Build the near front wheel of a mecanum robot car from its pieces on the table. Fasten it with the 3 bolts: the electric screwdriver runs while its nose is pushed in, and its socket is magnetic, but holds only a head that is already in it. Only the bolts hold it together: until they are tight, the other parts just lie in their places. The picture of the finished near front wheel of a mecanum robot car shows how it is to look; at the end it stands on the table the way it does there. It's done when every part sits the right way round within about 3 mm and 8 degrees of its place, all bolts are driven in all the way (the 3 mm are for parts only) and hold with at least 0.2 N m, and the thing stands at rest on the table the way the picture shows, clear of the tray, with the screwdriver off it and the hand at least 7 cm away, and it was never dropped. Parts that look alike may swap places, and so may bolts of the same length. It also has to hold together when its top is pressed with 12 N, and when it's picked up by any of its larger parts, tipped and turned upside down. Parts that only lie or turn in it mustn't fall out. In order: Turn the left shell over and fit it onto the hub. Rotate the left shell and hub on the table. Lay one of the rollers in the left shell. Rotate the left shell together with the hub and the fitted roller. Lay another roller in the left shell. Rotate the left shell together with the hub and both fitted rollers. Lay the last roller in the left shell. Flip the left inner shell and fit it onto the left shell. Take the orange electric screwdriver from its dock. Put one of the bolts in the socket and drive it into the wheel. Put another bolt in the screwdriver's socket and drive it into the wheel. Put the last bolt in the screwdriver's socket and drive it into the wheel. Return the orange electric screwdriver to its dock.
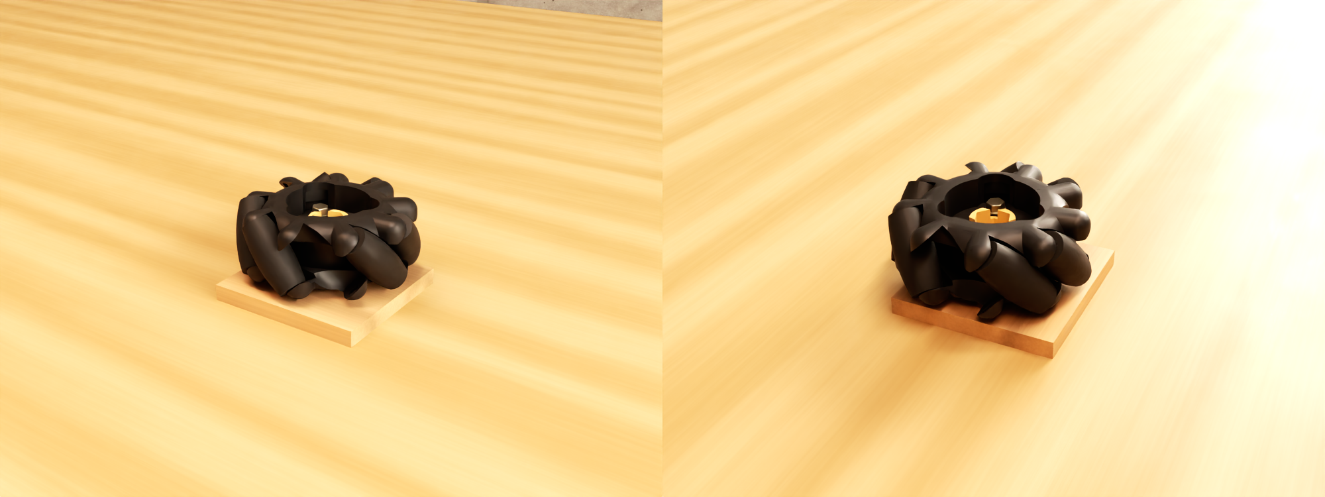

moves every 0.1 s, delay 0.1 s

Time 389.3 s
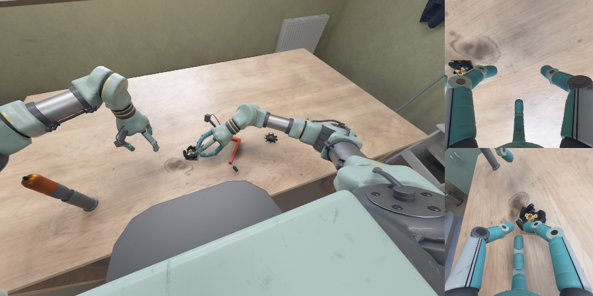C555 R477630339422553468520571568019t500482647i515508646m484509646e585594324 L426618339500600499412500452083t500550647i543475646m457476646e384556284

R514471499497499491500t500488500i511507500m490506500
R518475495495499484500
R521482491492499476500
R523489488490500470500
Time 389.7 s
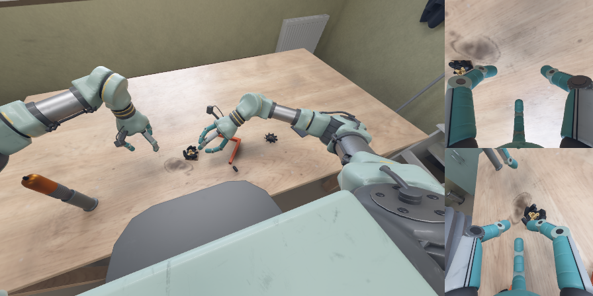C555 R482622339426559466526571566037t500473647i522513646m478513646e588587327 L426618340500600499412500452083t500550647i543475646m457476646e384556284

R524493486490501466500
R525495486491501464500
R525497486493502463500
R525499486494503462500
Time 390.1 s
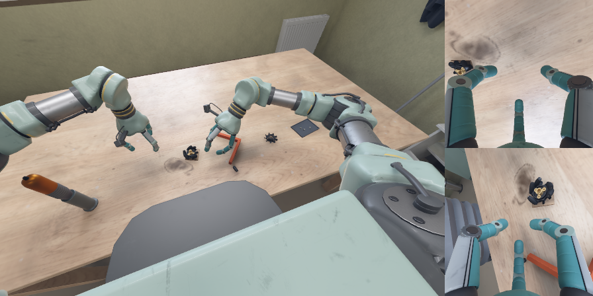C555 R491620335451577459551564558044t500470647i526515646m475515646e585575333 L426618340500600499412500452083t500550647i543475646m457476646e384556284

R525502485496504462500
R525504485497504462500
R525507485499504463500
R526509485501504463500
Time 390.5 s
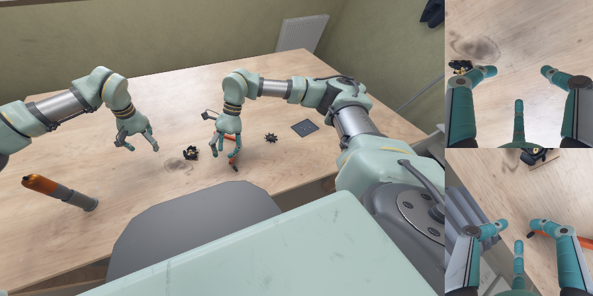C555 R500621330485588455576539552044t500470647i526515646m475515646e577566339 L427618339500600499412500452083t500550647i543475646m457476646e384556284

R526511484504504463500
R525513484505504463500
R524515485507503465500
R521517487507503468500
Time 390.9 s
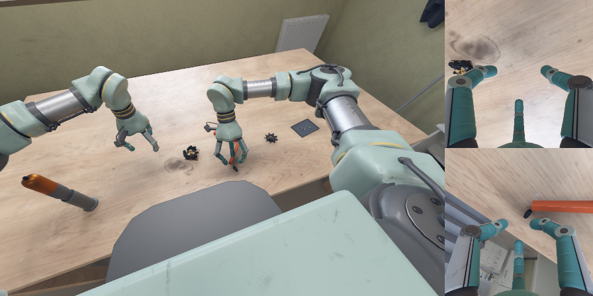C555 R510625326521588457587503549044t500470647i526515646m475515646e566560342 L427618339500600499412500452083t500550647i543475646m457476646e384556284

R517519490506502475500
R512520492504501483500
R507518495502501491500
R503513497501500496500
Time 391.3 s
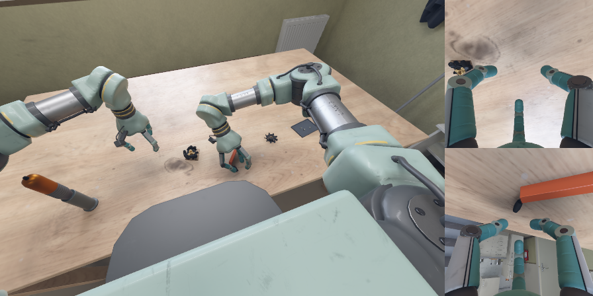C555 R517631322547580462585472545044t500470647i526515646m475515646e556560344 L427618339500600499412500452083t500550647i543475646m457476646e384556284

R501507499
R500503499
hold
hold
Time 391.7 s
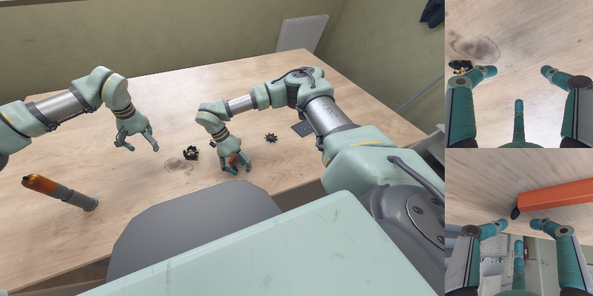C555 R517634322549578463584469545044t500470647i526515646m475515646e554563344 L427618339500600499412500452083t500550647i543475646m457476646e384556284

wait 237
R500498499501501501500t500508500i494496500m506497500
R500498499504503503500t500503499i498498499m502499499
R499497499509505507500t500511496i488492495m513493495
R499496498515508511500t500519491i477486487m524486487
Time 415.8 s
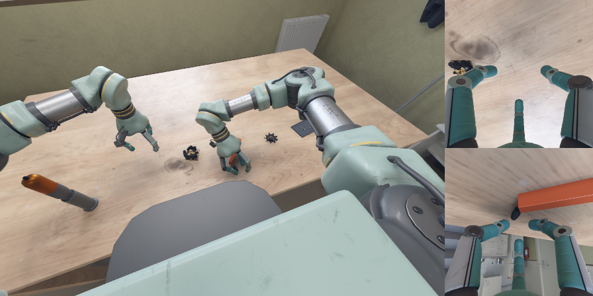C555 R517634322548579463585469544036t500475647i523513646m477513646e555563343 L427618339500600499412500452083t500550647i543475646m457476646e384556284

R498494497519511515500t500526487i470483481m531482480
R498494497521513518500t500519491i477487486m523487485e542509491
R497494497522515520500t500511495i485492492m515492491
R497495497522515521500t500510496i487494493m513493493
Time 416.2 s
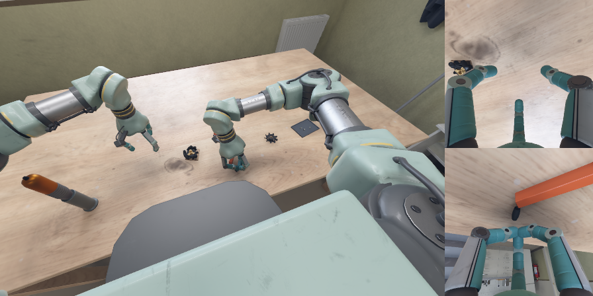C555 R516634322532591475593475529000t500492639i506502637m495502637e566564342 L427618339500600499412500452083t500550647i543475646m457476646e384556284

R497498497520514520500t500509496i488494494m513494494
R498502497516512517500t500489505i511508508m489508508
R498506498511509513500
R499509499t500491504m489508506
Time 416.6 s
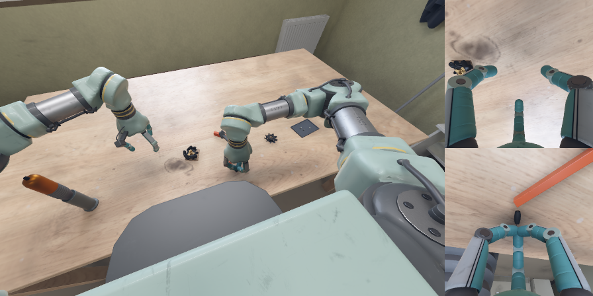C555 R514634322508600495599493509000t500490642i506502640m494502640e578568338 L426618339500600499412500452083t500550647i543475646m457476646e384557284

R499508499t500496502
R499505499501501501500
R500502499
hold
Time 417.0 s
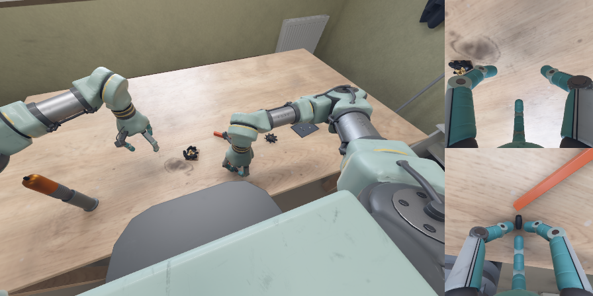C555 R514637322501600500600499504022t500481647i516509646m484509646e582571336 L426618340500600499412500452083t500550647i543475646m457476646e384557284

hold
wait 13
R500501499
R500502499
R500504499
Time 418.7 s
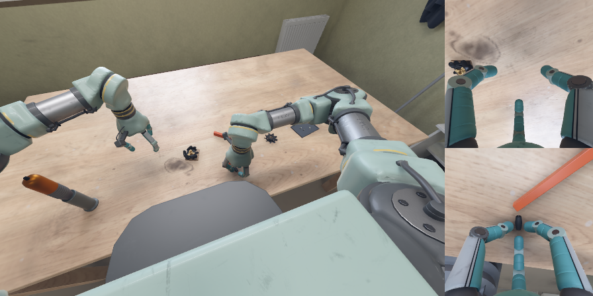C555 R514637322501600500600499504022t500481647i516509646m483510646e582571336 L426618340500600499412500452083t500550647i543475646m457476646e384557284

R500504499
R500505499
R500505499
R500504499
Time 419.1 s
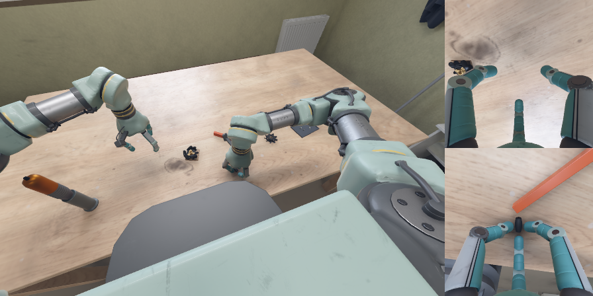C555 R514639322501600500600499504022t500481647i516509646m483510646e582572335 L426618340500600499412500452083t500550647i543475646m457476646e384557284

R500499499
hold
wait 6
Rt500505500i496498500m504498500
hold
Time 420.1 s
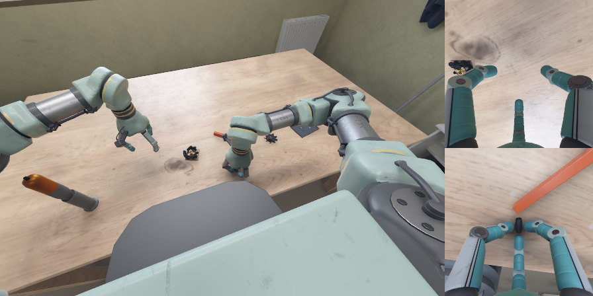C555 R514639322501600500600499504022t500481647i516509646m483510646e582573335 L427618340500600499412500452083t500550647i543475646m457476646e384557284

R501499499t500505500m504498500
Rt500505500i496498500m504497500
Rt500501500i499500500m500499500
Rt500504498i496497498m504498498
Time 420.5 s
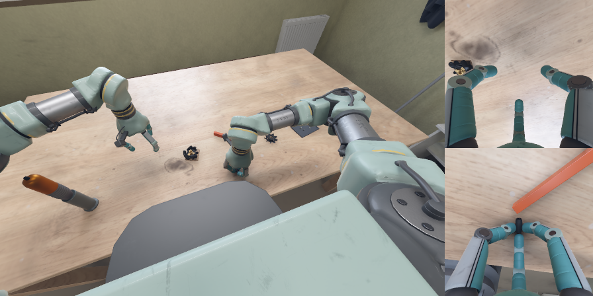C555 R514639322501600500600499504013t500486647i513508647m488507647e582573335 L427618340500600499412500452083t500550647i543475646m457476646e384557284

Rt500506496i492495495m507496496
R500499499
Rt500506498i492494496
hold
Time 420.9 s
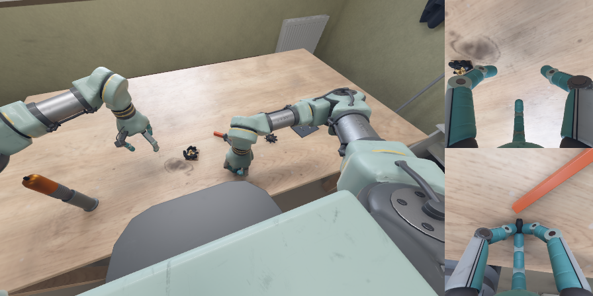C555 R514639322501600500600499504008t500488646i511508646m491505644e582573335 L426618340500600499412500452083t500550647i543475646m457476646e384557284

Ri493494496
R500500499
Ri494493496
hold
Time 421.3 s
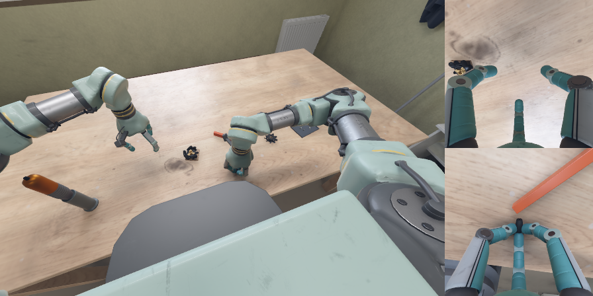C555 R514639322501600500600499504007t500488646i510507646m491505644e582573335 L426618340500600499412500452083t500550647i543475646m457476646e384557284

hold
hold
Rm504499498
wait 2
Rt500506497i494492496
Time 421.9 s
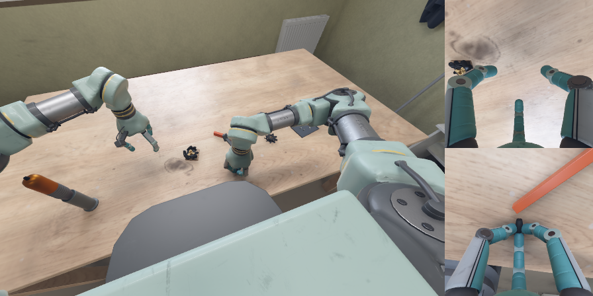C555 R514639322501600500600499504007t500488646i511507646m492505644e582573335 L426618340500600499412500452083t500550647i543475646m457476646e384557284

hold
Ri495492496
hold
hold
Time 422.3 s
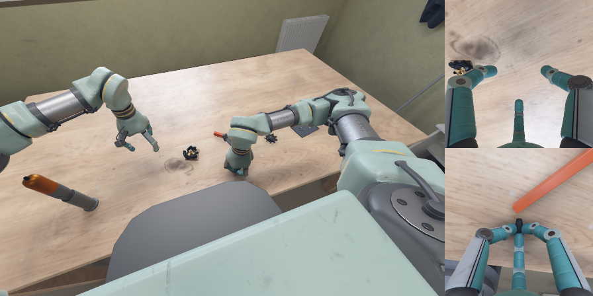C555 R514639322501600500600499504007t500488646i511507646m492505644e582573335 L426618340500600499412500452083t500550647i543475646m457476646e384557284

Rm503498499
hold
hold
hold
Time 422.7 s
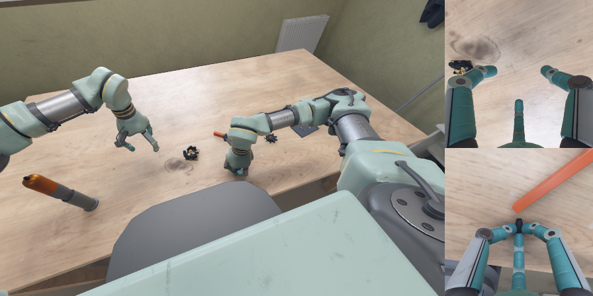C555 R514639322501600500600499504007t500488646i511507646m492505645e582573335 L426618340500600499412500452083t500550647i543475646m457476646e384557284

Rm503499498
hold
hold
hold
hold
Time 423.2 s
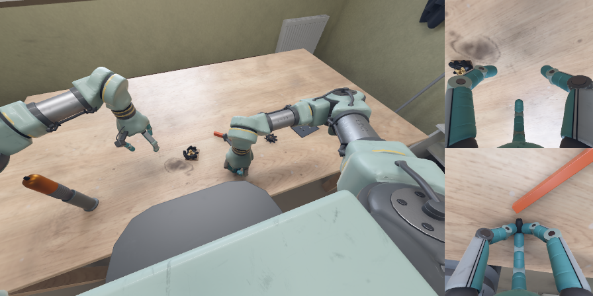C555 R514639322501600500600499504007t500488646i511507646m492505644e582573335 L426618340500600499412500452083t500550647i543475646m457476646e384557284

hold
Ri495492496
R500499499m502499499
R500497499
R500493499500499500500
R500488499i494491495
R501484499500496500500
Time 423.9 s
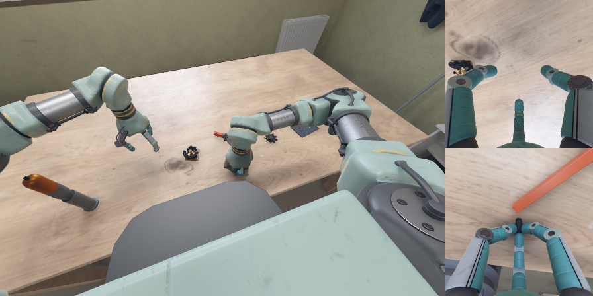C555 R514639322501600500600499504008t500488646i511506646m492505644e582572335 L426618340500600499412500452083t500550647i543475646m457476646e384557284

R502483500500491500500
R503486501500485500500i494492496
R505490502500478500500
R507493502500473500500
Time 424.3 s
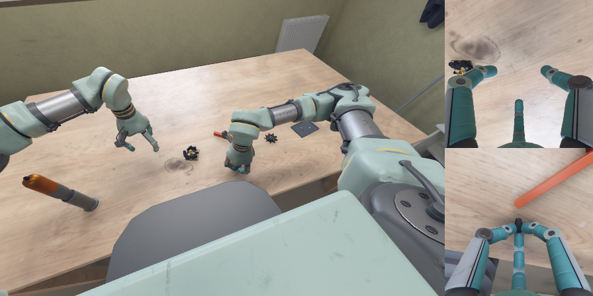C555 R514634322501600500599499513008t500488646i511506646m492505644e582569336 L427618340500600499412500452083t500550647i543475646m457476646e384557284

R508495503500469500500i493492495
R508496503500467500500
R508497503500466500500
R508497503500466500500m501499500
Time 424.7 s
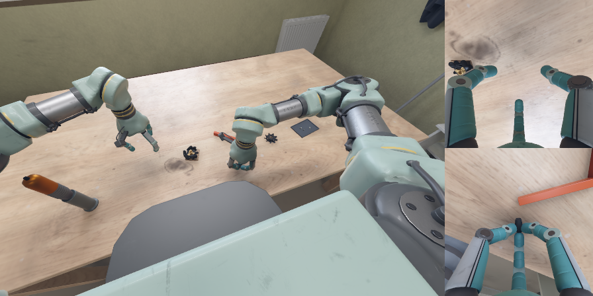C555 R517632323501600500590499545008t500488646i512506646m492505644e585564336 L426618340500600499412500452083t500550647i543475646m457476646e384557284

R508497503500466500500
R508497504500466500500
R508497504500467500500
R508497504500467500500
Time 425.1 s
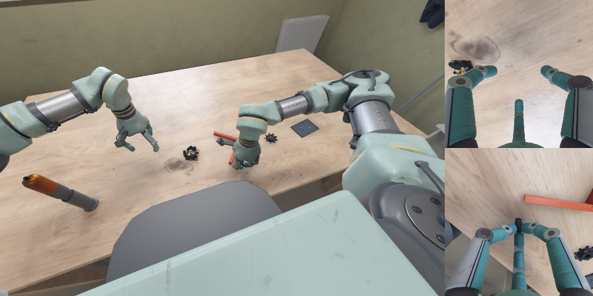C555 R520632325501600500565499576008t500488646i511506646m492505645e587559336 L426618340500600499412500452083t500550647i543475646m457476646e384557284

R508497503500466500500
R508496503500466500500
R508496503500466500500
R508496503500466500500
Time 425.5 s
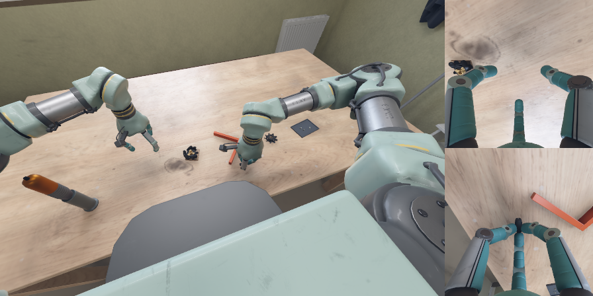C555 R522631326500600500532500595008t500488646i511506646m492505645e589555335 L426618340500600499412500452083t500550647i543475646m457476646e384557284

R508497503500466500500
R507498503500468500500t501506497
R507500503500470500500t501506497
R506503502500475500500t501506497
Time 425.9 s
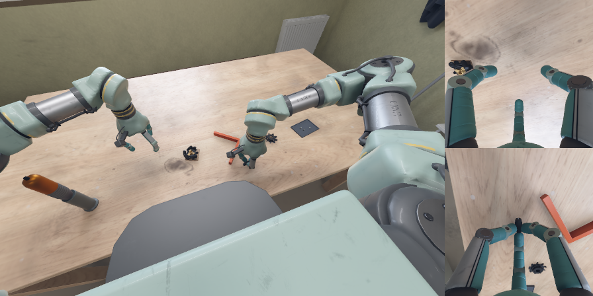C555 R525631328500600500493500600008t500488646i511506646m492505645e592551334 L426618340500600499412500452083t500550647i543475646m457476646e384557284

R504507501500481500500i493493495
R502510501500488500500
R500513500m501499499
R500512499
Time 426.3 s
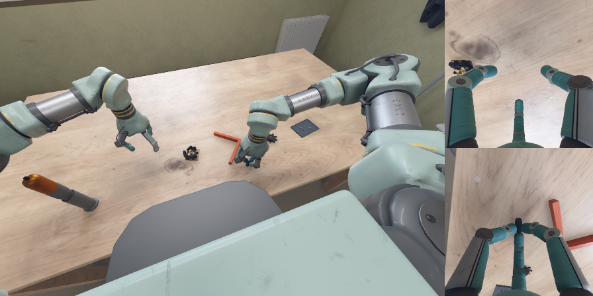C555 R526633329500600500469500595008t500488646i511506646m492505645e592551334 L426618340500600499412500452083t500550647i543475646m457476646e384557284

R500510498
R500506499t501506497
R500502499501500500500t501506497
Rt501506497
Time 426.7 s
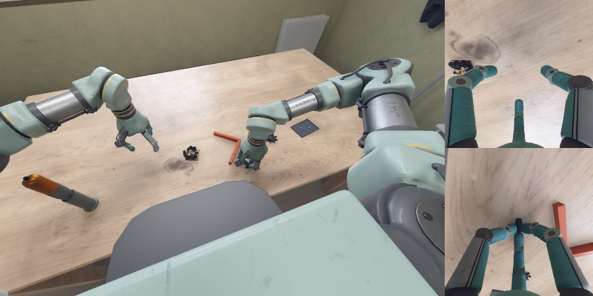C555 R526637329500600500467500595008t500488646i511506646m492505645e592553334 L426618340500600499412500452083t500550647i543475646m457476646e384557284

R500499499t501507497
Rt501507497
Rt501506497
Rt501506497
R500500499t501506497
R500502498t501506497
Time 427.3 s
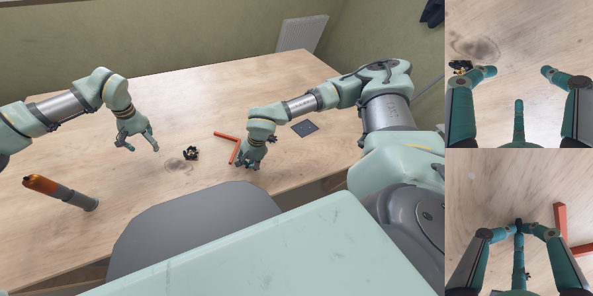C555 R527637329500600501467499595007t500488646i511506646m492505645e592553334 L426618340500600499412500452083t500550647i543475646m457476646e384557284

R500504498t501507497
R500505498t501507497
R501505499t501506497
R501505499t501506497
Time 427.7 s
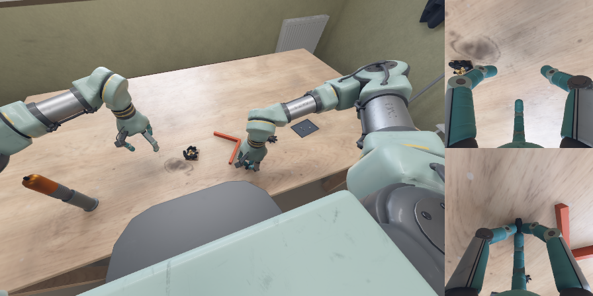C555 R527639328500600500467500595007t500488646i511506646m492505645e592554334 L426618340500600499412500452083t500550647i543475646m457476646e384557284

R500504499t501506497
R500498499t501506497i494493496
Rt501506497
Rt501506497
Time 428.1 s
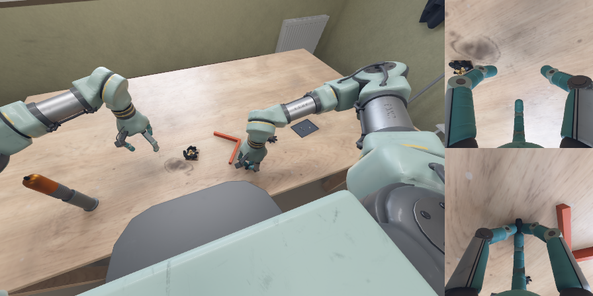C555 R527639329500600501467499595007t500488646i511507646m491505645e592555334 L426618340500600499412500452083t500550647i543475646m457476646e384557284

Rt501506497i494492496
Rt501506497
Rt501506497
Rt501506497
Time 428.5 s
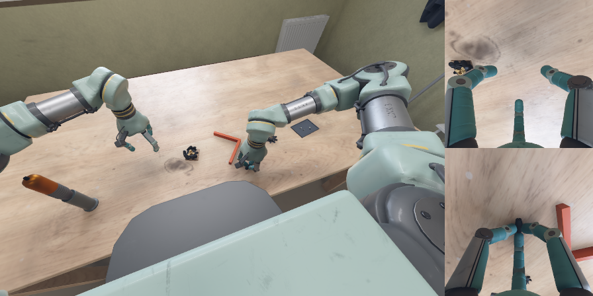C555 R527639329500600500467500595008t500488646i511506646m491505645e592555334 L426618340500600499412500452083t500550647i543475646m457476646e384557284

Rt501507497
R500499499t500504498i496495497m501499500
Rt500501500i499499500m500499500
Rt500499500i501501500m499501500
Rt500498500i502501500m498502500
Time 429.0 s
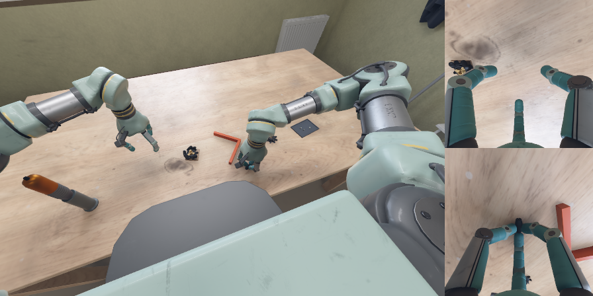C555 R527639329500600501467499595008t500487646i511507646m491505645e592554334 L426618340500600499412500452083t500550647i543475646m457476646e384557284

Rt500496500i503501500m496502500
Rt500496500i504502500m496502500
hold
Rt500497500m497502501
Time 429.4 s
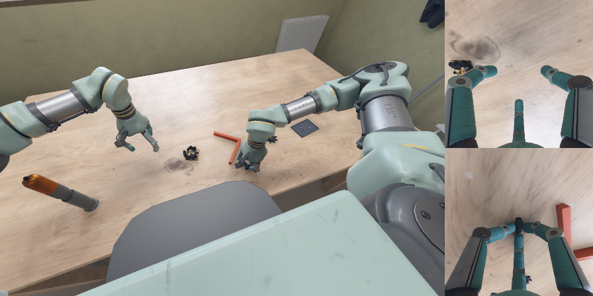C555 R527639329500600501467499595015t500484646i514508646m488507645e592555334 L426618340500600499412500452083t500550647i543475646m457476646e384557284

Rm497502501
Ri501500500m497502501
Rm497502501
Rm498501501
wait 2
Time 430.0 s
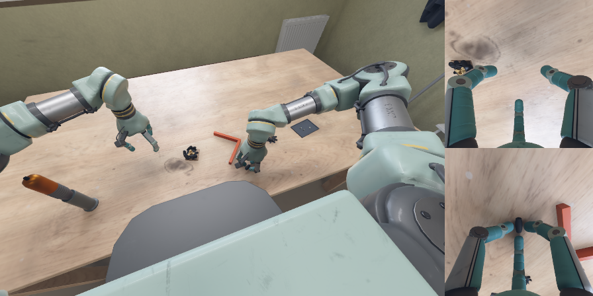C555 R527639329500600501467499595023t500481646i517509646m483510646e592555334 L426618340500600499412500452083t500550647i543475646m457476646e384557284

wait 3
R500498499
R500495499
R499491499
R499485499
R500481498
R500482498
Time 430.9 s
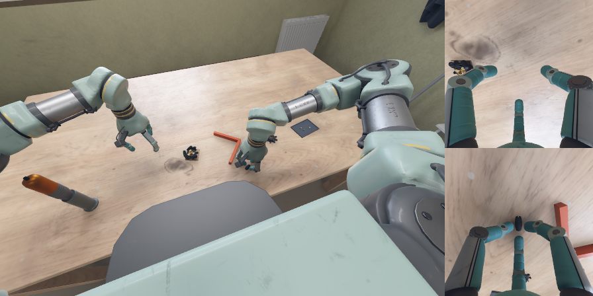C555 R527637329500600501467499595023t500481646i517509646m483510646e592553334 L426618340500600499412500452083t500550647i543475646m457476646e384557284

R500486498
R499492499
hold
hold
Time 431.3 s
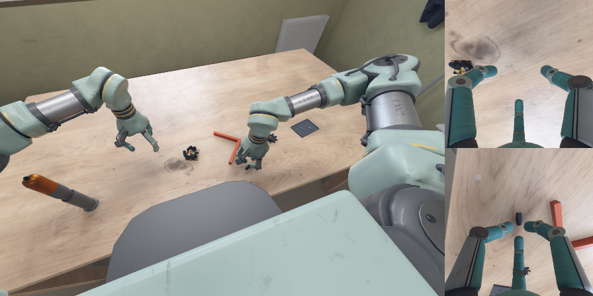C555 R527633328500600501467499595023t500481646i517509646m483510646e593551334 L426618340500600499412500452083t500550647i543475646m457476646e384557284

R500498499
hold
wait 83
R500499499501501499500t500492500i507504500m493504500
R500498499503502496500t500489500i509506500m491505500
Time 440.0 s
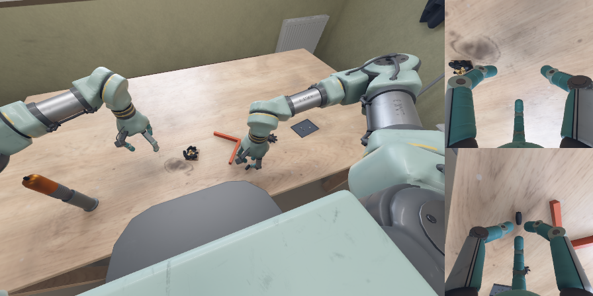C555 R527632328500600501467499595023t500481646i517509646m483510646e593550334 L426618340500600499412500452083t500550647i543475646m457476646e384557284

R501497498506505490500
R501496497511509484500
R502496496516513479500
R502495496519515476500
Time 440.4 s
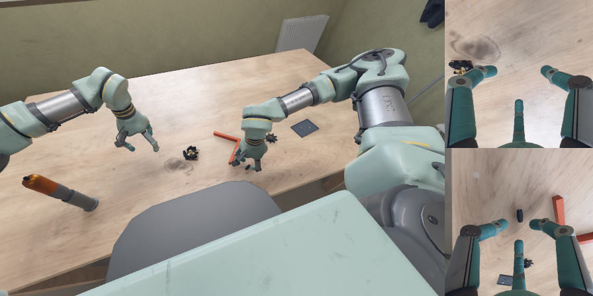C555 R527632328512599508473496596043t500470646i525515646m475514646e586549337 L426618340500600499412500452083t500550647i543475646m457476646e383557284

R502496497521515475500
R502497497521514476500
R502501498520512479500
R502507498515509484500
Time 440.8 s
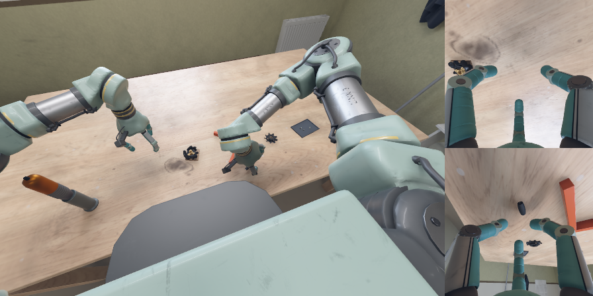C555 R529631328541588525486479597044t500470646i526515646m474515646e562547344 L427618340500600499412500452083t500550647i543475646m457476646e384557284

R502511498510506490500
R502512498505503495500
R501509499
hold
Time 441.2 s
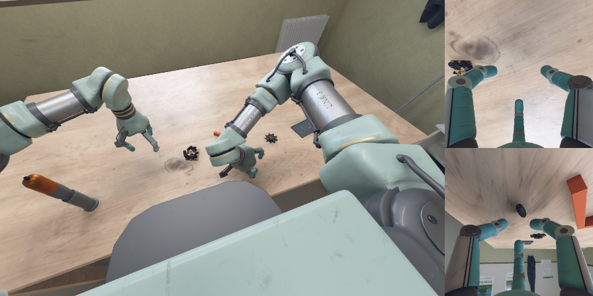C555 R530634328553579532490469595044t500470646i526515646m474515646e547550345 L427618339500600499412500452083t500550647i543475646m457476646e384557284

R500502499
hold
hold
hold
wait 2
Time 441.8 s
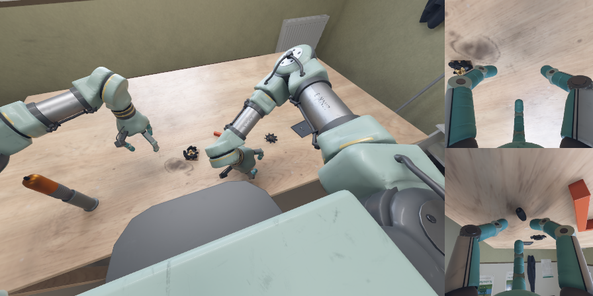C555 R530635328553579532490469594044t500470646i526515646m474515646e546551345 L427618340500600499412500452083t500550647i543475646m457476646e384557284

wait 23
R501496499
R500492499t500501500i499499500m501499500
R499489499500505506500t500510500i492495500m509495500
R497490498499510512500t500504499i496497499m505497499
R496493496499517520500t500513495i484491493m516491493
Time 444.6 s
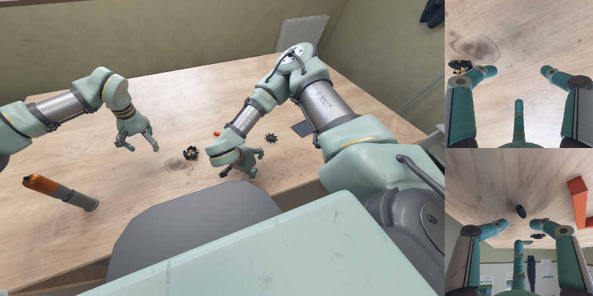C555 R530633328552579531491469595040t500472647i524514646m476514647e547550345 L427618339500600499412500452083t500550647i543475646m457476646e384557284

R495496495499521524500t500521490i474485485m527485484e559513494
R494498495498523527500t500525488i470483481m530483480
R494498496496525527500i480488486m520488486
R494499496495525526500t500511495i485493491m515493491
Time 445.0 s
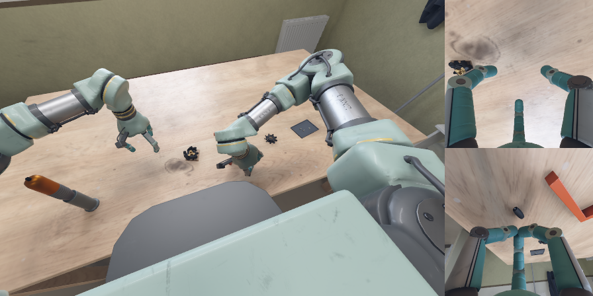C555 R528633326537591520519472594000t500491640i506502638m495501638e564554343 L427619340500600499412500452083t500550647i543475646m457476646e384557284

R494499496493526525500t500508497i488495494m512495494
R495499498493524522500t500489506i511508508m489508508
R498500501493522520500
R504502506495516514500
